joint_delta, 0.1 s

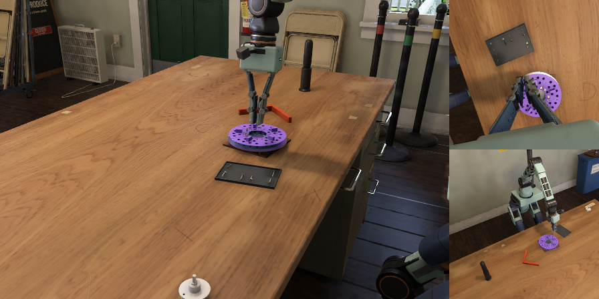R joints 4 37 -5 92 14 53 71, 559 -27 113, -1 14 -99, 100 5 0, 6. Torso joints 305. Base. Camera 156 946 509, 41 -81 -42, -89 -46 1

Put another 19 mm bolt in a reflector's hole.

R396496413515391455621501 B500500500
